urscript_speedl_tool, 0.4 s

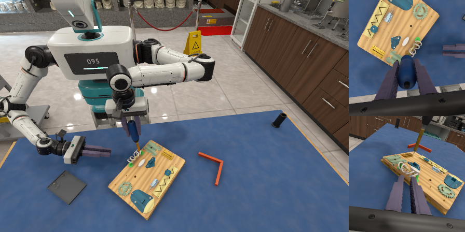R -305 687 384, 95 30 6, 11 -15 -98, 15. L -152 516 384, 0 100 0, -99 0 -16, 32. Base. Camera 768, 2 73 68, 100 -2 0

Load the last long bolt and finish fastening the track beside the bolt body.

speedl(in_tool([-0.104, 0.094, -0.155, 0.17, -1.06, -0.72]), a=5) # right
rq_move(235) # right
speedl(in_tool([0.094, -0.209, 0.057, 0.00, 0.00, 0.00]), a=5) # left
rq_move(210) # left
set_base([0.000, 0.000, 0.000])
